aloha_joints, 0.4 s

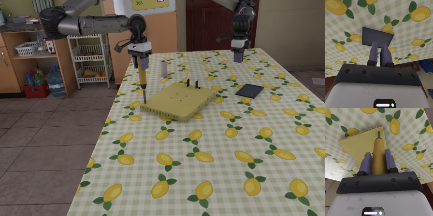R joints 64 51 -82 121 70 -88 -44, 424 -217 212, 1 0 -100, -93 -38 -1, 31. L joints 49 49 -64 104 63 -90 -100, 484 272 161, 0 1 -100, -51 86 0, 11. Torso joints 418. Base. Camera 1439 -606 571, -80 38 -47, 45 89 -6
[0.850, 0.856, -1.118, 1.820, 1.100, -1.563, -1.748, 0.11, 1.120, 0.895, -1.423, 2.103, 1.216, -1.537, -0.759, 0.34, 0.418, 0.000, 0.000, 0.000]

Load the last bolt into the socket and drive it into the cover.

[0.849, 0.757, -1.132, 1.606, 0.993, -1.508, -1.674, 0.00, 1.163, 0.904, -1.389, 2.120, 1.280, -1.585, -0.745, 0.00, 0.418, 0.000, 0.000, 0.000]
